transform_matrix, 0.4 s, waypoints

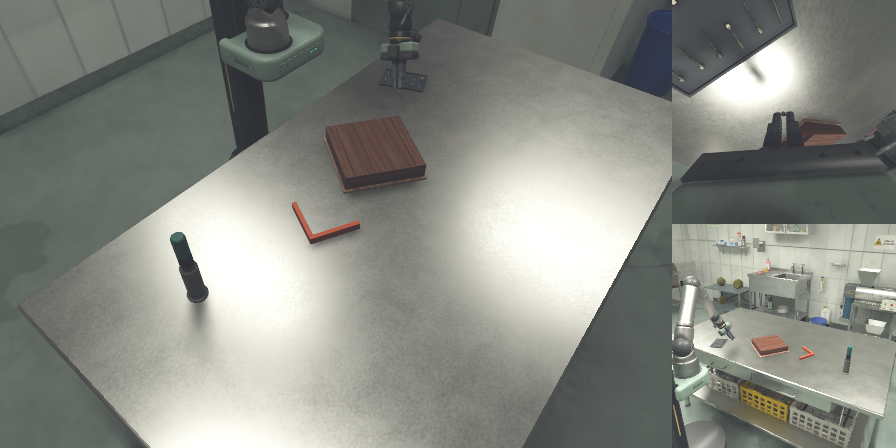R 536 76 60, 37 -43 -82, 93 9 37, 6. Base. Camera 1252 -1091 933, -42 51 -75, 77 64 0
matrix: 0.082 0.926 0.368 0.536 0.898 0.092 -0.431 0.076 -0.433 0.365 -0.824 0.060; gripper: 0.006
base: 0.000 0.000 0.000

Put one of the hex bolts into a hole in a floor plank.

matrix: 0.264 0.918 0.295 0.565 0.963 -0.233 -0.135 -0.003 -0.056 0.320 -0.946 0.078; gripper: 0.007
